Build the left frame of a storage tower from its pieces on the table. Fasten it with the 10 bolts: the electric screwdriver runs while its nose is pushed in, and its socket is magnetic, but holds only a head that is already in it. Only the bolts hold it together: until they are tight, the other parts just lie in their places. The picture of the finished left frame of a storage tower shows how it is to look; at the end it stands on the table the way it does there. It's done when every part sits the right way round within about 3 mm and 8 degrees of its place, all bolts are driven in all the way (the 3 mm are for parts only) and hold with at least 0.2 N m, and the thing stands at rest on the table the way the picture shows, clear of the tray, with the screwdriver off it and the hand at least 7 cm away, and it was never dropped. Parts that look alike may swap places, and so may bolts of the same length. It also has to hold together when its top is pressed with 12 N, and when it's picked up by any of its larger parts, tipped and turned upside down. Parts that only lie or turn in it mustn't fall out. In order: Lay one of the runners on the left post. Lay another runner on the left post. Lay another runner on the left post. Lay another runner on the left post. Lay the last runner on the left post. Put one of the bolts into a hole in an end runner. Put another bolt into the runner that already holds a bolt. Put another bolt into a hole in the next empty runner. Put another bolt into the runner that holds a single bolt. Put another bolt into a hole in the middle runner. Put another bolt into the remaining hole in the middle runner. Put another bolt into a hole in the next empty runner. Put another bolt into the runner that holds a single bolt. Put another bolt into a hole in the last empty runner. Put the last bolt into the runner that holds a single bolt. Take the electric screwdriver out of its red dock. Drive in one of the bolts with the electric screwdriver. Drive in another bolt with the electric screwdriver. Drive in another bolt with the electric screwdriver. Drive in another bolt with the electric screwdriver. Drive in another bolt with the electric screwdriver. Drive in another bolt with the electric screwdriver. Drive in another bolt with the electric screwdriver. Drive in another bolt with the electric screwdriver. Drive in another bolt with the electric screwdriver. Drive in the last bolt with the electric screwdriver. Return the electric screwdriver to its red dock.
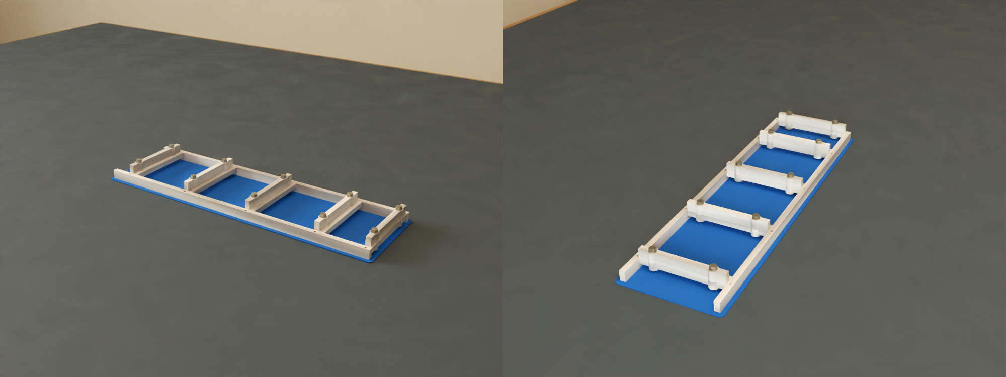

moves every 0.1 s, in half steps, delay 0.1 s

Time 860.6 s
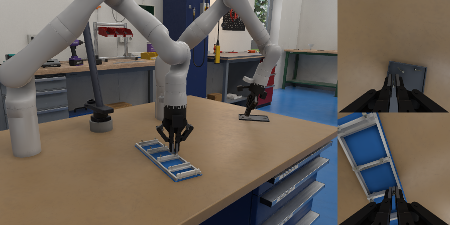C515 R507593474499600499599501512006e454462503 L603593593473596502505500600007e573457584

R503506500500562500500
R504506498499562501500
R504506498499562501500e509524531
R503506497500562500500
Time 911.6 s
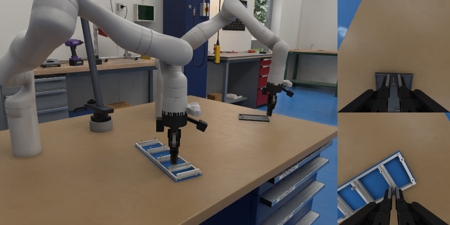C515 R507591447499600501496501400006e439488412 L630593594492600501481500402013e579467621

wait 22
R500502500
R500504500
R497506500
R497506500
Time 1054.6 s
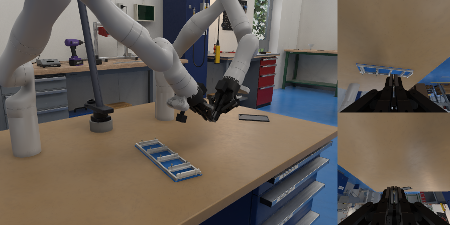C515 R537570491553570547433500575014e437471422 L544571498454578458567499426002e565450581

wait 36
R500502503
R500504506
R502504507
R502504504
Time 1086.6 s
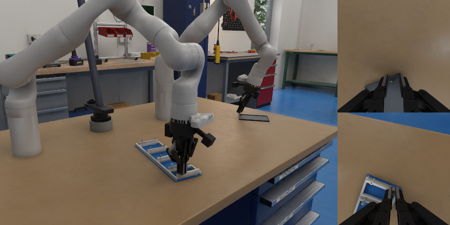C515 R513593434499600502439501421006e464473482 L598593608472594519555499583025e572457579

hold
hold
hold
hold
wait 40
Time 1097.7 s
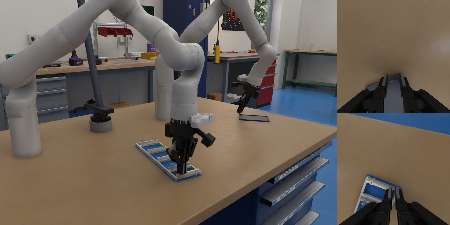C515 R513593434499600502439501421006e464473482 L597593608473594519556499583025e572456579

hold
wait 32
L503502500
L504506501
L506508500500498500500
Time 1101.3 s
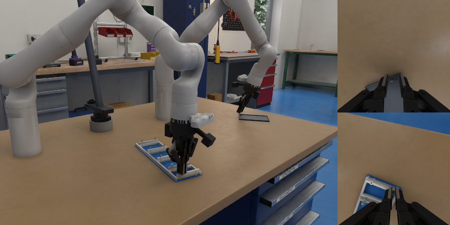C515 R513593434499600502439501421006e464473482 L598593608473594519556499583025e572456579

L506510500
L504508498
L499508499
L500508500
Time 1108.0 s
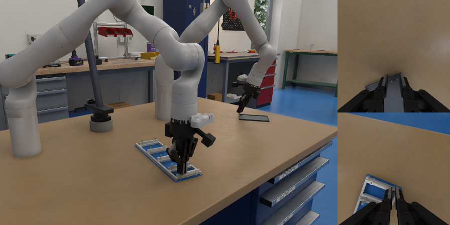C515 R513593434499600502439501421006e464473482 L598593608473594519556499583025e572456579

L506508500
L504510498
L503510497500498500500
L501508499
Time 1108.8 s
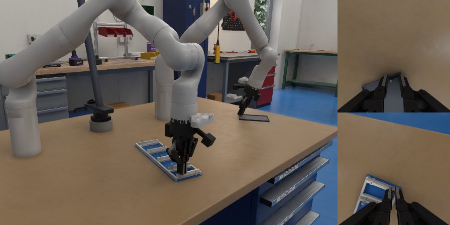C515 R513593434499600502439501421006e464473482 L599596608472594519554499584025e574459579

hold
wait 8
L499500501
L499498501
L499490501
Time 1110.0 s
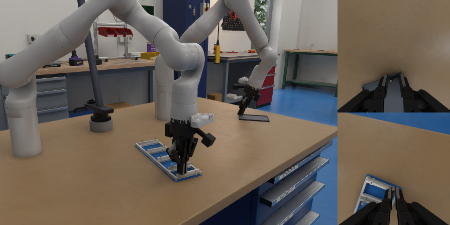C515 R513593434499600502439501421006e464473482 L599596608472594519554499584025e574459579

L497486500
L494484500
L492488500
L496492502
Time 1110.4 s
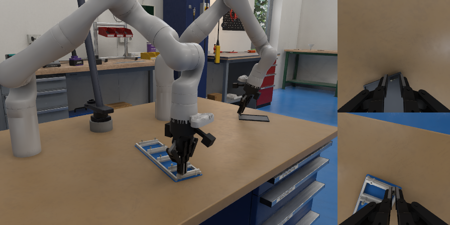C515 R513593434499600502439501421006e464473482 L598593608472594519554499584025e573457580

hold
hold
hold
hold
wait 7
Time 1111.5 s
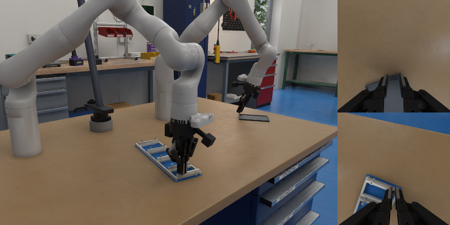C515 R513593434499600502439501421006e464473482 L597592608472594519554499584025e572456580

hold
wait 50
R500500500500500500515
R500500500500500500508
hold
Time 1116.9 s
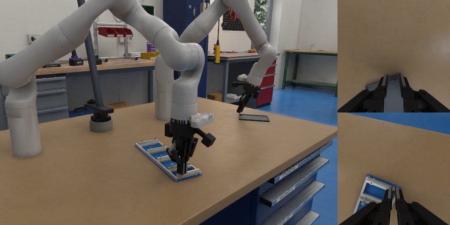C515 R513593434499600502439501421010e464473482 L597592608472594519554499584025e572456580

hold
hold
hold
R500498500 L500498500500502500484
R500494500 L501494501499506499500
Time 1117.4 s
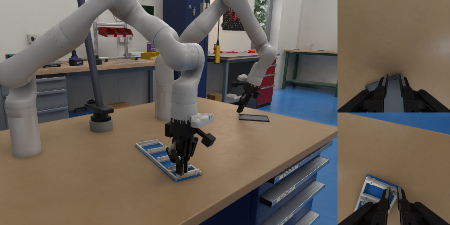C515 R513593434499600502439501421014e464473482 L597592608472594519554499584025e572456580

R499488501 L501490501499514499500
R496482502500496500500 L500486503499522499500
R490480502500490500500 L500488503498532496500
R484478502500484500500 L503488503498542496500
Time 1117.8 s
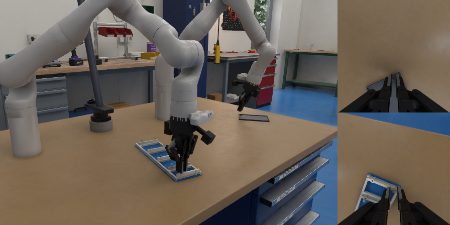C515 R512591435499600502439501420014e463471483 L598590609475595520562500578008e570454580

R476478505500478500500 L503490503500548497500
R465478508500468500500 L501492501503550497500
R455480510500460500500e463452493 L500494503503550497500
R447484510500454500500 L502494504504550498500
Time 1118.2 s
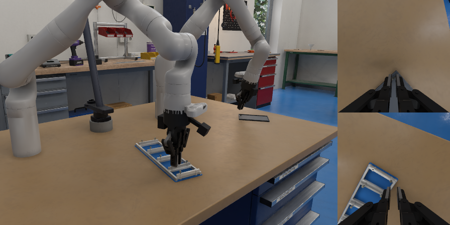C515 R507586436499600502454501411014e458465483 L598588609485595527584498553008e564449580

R441486510500448500500e450448480 L502492507506548500500
R438486513500444500500 L501492501508550500500
R437484512500444500500 L503492503508550500500
R437486512500444500500 L502496504510548501500
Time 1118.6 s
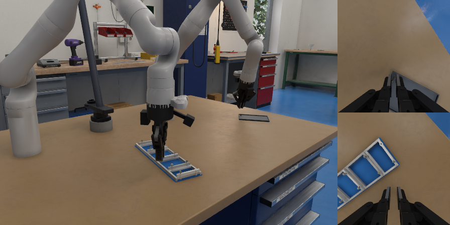C515 R495583439499600501490501401014e448454479 L598587610497594534598496519008e559446578

R437486509500444500500 L502498504511544502500
R435486510500444500500 L501506501510538504500
R437486512500444500500 L501514501509530503500
R437488515499444501500 L499522501507518501500
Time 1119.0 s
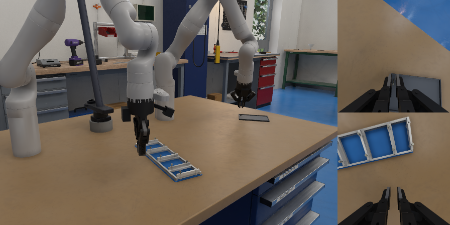C515 R482580441499600501532501405014e437445476 L599587610507592540599498486008e556445573

R437488515499444501500 L499524501504510501500
R438486513500444500500 L500522500
R439486509500444500500 L501514501
R439488509500442500500 L500506500
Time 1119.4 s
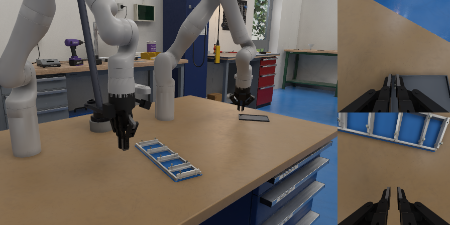C515 R468577445499600500568501427014e425438474 L598592611510590542597500476008e559448569

R438490510500442500500
R438490510500444500500
R441490513499446501500 L500500500
R448490511499450501500
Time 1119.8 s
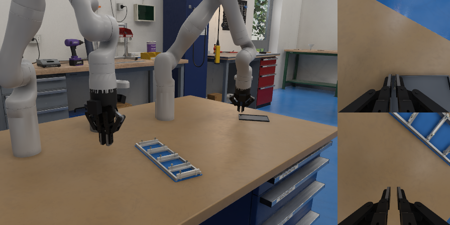C515 R454575447499600500592501462014e413432472 L598593611510590542597500477008e560449568

R455490510500458500500
R463492507500466500500
R470494505500474500500
R477496504501482501500
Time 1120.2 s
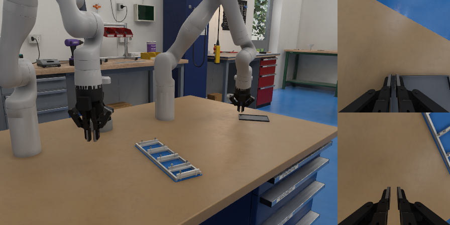C515 R444573450500600499600500494014e403429473 L598593611510590542597500477008e560449568

R487496502501490501500
hold
R500500500500498500500
hold
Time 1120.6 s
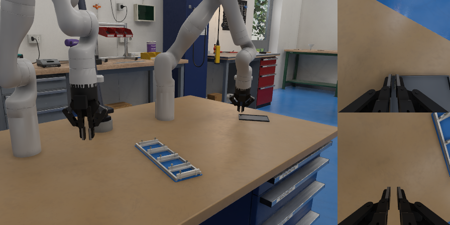C515 R441572450499600499600501503014e401428473 L598593611510590542597500477008e560449568

hold
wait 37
L500502497
L501504493
L500506489500502500500
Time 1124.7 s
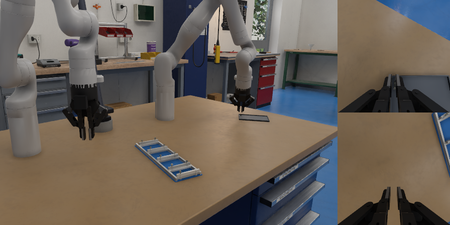C515 R441572450499600499600501503014e401428473 L598593610510590542597500477008e560449568

L500506492
L498508496
L500508497
L500508497
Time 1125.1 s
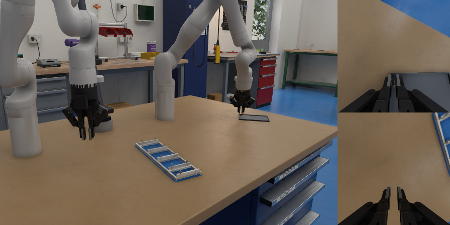C515 R441572450499600499600501503014e401428473 L598594609510590542597500476008e560450566

L500508500
L500508500
L500506500
L499508501
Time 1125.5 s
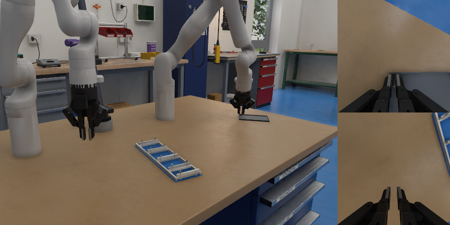C515 R441572450499600499600501503014e401428473 L599595609510590542597500476008e561451565

L500500500
hold
hold
hold
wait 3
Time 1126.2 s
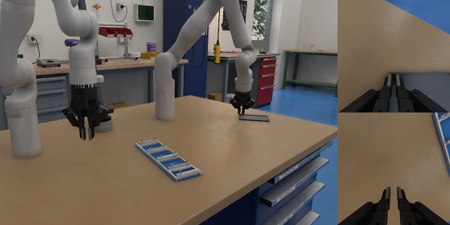C515 R441572450499600499600501503014e401428473 L599596608511590542597500476008e562451565

hold
hold
L499498501
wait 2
L499494501
L499486501
L499482507
L502486510
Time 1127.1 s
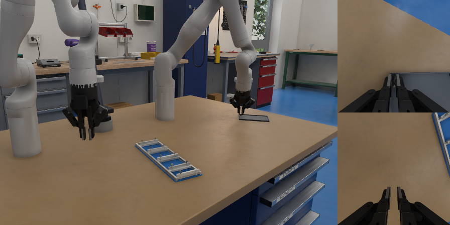C515 R441572450499600499600501503014e401428473 L598594609511590542597500476008e561450566

L502492513
hold
L500500500
hold
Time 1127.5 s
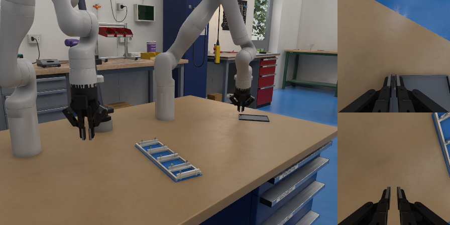C515 R441572450499600499600501503014e401428473 L599592611510590542597500476008e560449569

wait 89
L501500499497500500492
L498498496492500500500
L498492493484498502500
L494488489475496506500
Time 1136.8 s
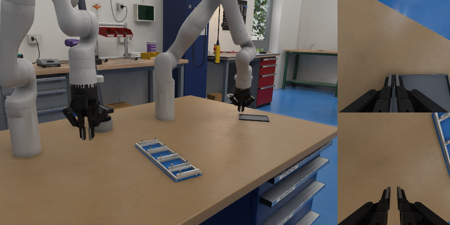C515 R441572450499600499600501503014e401428473 L599592610510591540597500476006e559448571

L495484485466494507500
L495484485463494507500
L497486483462494508500
L497492486465494508500
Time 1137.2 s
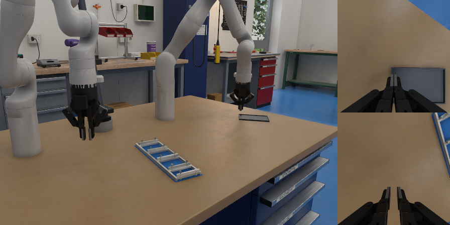C515 R441572450499600499600501503014e401428473 L597589607505598520598499479000e556442593

L498500490470496505500
L498512493480498503500
L498520496
L500522497
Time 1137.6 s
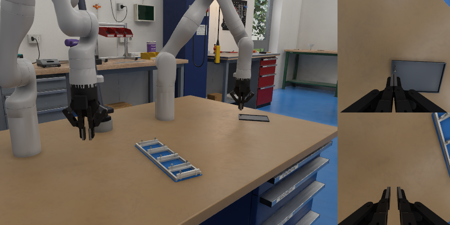C515 R441572450499600499600501503014e401428473 L597589605501600501598499482000e555443610

L501520501
L500516500
L500510500
L500506500
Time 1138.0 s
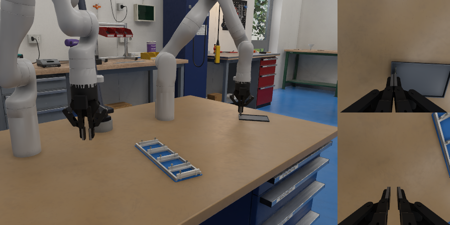C515 R441572450499600499600501503014e401428473 L597593605501600499598499482000e558445611

hold
hold
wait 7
L501502499
L501506499
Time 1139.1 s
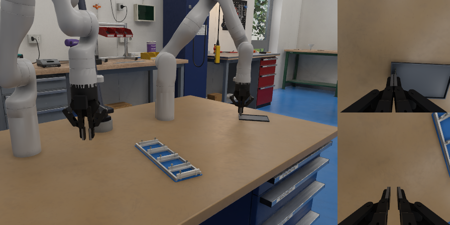C515 R441572450499600499600501503014e401428473 L597594605501600499598499482000e559446611

L500508500
L500508500
L499506499
L499506499
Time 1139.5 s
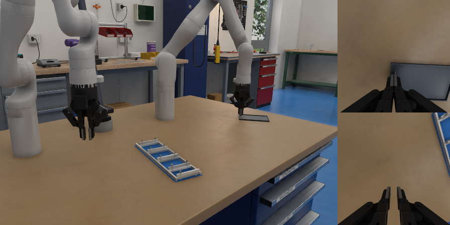C515 R441572450499600499600501503014e401428473 L597595605501600499598499482000e560446611

L500500500
hold
hold
hold
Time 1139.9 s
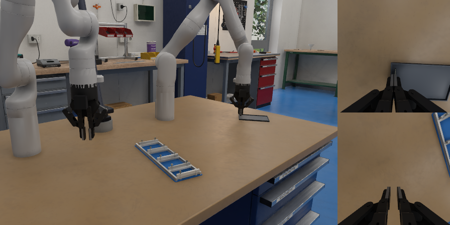C515 R441572450499600499600501503014e401428473 L597595605501600499598499482000e560446611

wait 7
L503500500
L506500497
L507500496
L507502493
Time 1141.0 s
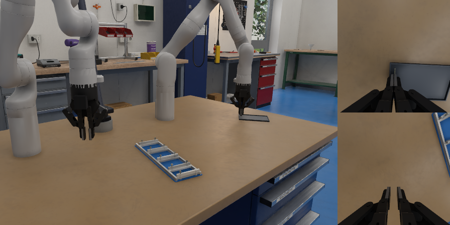C515 R441572450499600499600501503014e401428473 L598595604501600499598499482000e560446611

L508502494
L508502494
L507502496
L507500496
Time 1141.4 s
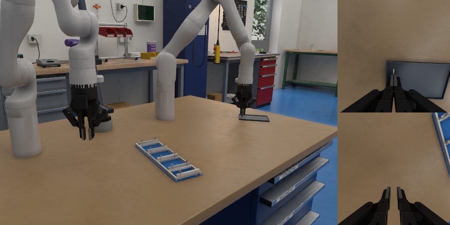C515 R441572450499600499600501503014e401428473 L600595603501600499598499482000e561447610

L507500496
L506496497
L503488497
L503476497
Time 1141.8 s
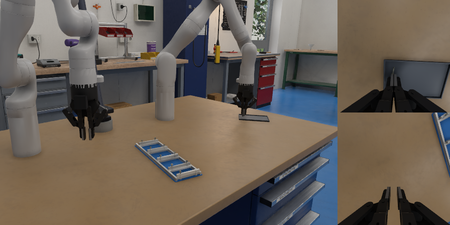C515 R441572450499600499600501503014e401428473 L600595602500600499598499482000e562447610

L503470500500500500514
L503472508500500500510
L502476518
L505478530
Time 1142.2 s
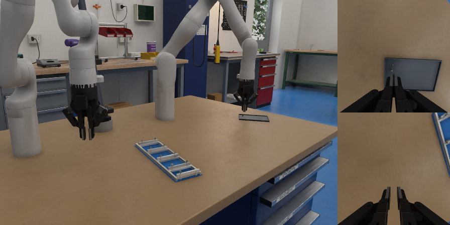C515 R441572450499600499600501503014e401428473 L601589603501600499598499482010e558444610

L507482537
L507486537
L505490530
L503494520
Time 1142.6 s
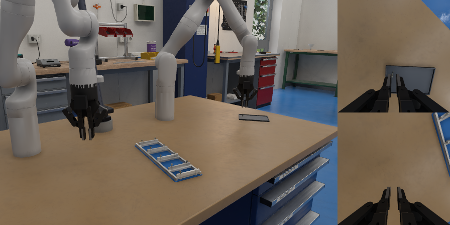C515 R441572450499600499600501503014e401428473 L602585610501600499598499482010e555443614

hold
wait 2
L499500501
hold
hold
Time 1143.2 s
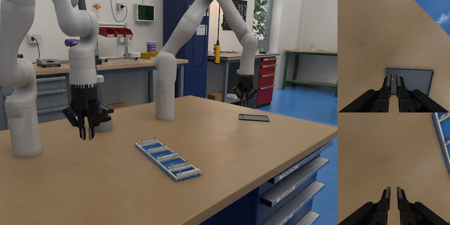C515 R441572450499600499600501503014e401428473 L603585612501600499598499482010e554443615

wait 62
L500500500500500500503
L500500497504504498500
L501502496513510495500
L500504492521516492495
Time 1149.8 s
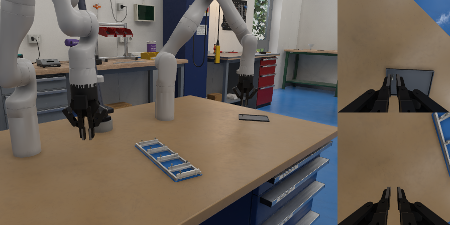C515 R441572450499600499600501503014e401428473 L603585612501600500598499481014e554443615

L498506490527520492500
L497512489528522493500
L498520490525520494500
L500524494518514495500
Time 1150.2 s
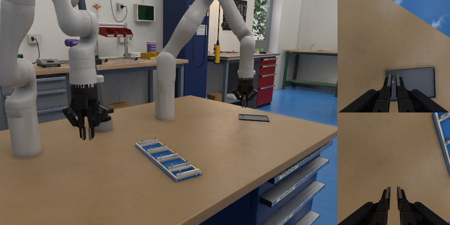C515 R441572450499600499600501503014e401428473 L602587610507598516595498468008e555442600

L500524497
L499520499504502498500
L499516499
hold
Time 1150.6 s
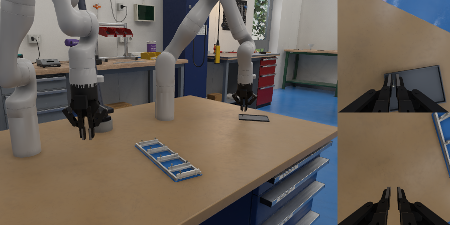C515 R441572450499600499600501503014e401428473 L602592609511597524592499462008e559444591

hold
hold
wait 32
L500502500
L499504499500502500500
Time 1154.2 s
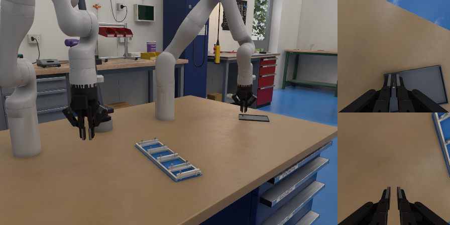C515 R441572450499600499600501503014e401428473 L602593609511596524592499462008e560445590

L497504494501504501500
L497504492500504500500
L497506492500504500500
L496506496500504500500
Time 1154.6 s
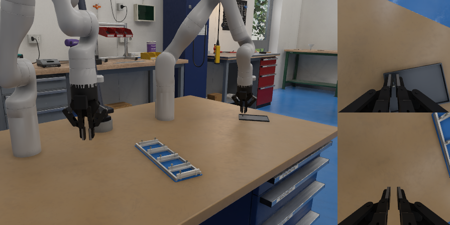C515 R441572450499600499600501503014e401428473 L602593608511596524592499460008e560445589

L497506494
L499506499
L500508497
L500508500
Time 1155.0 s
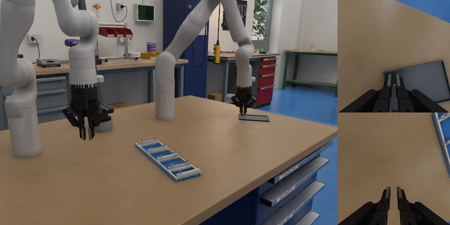C515 R441572450499600499600501503014e401428473 L601595607512596524591499458008e561446588

L501508499
L501508499
L501508499
L500508500
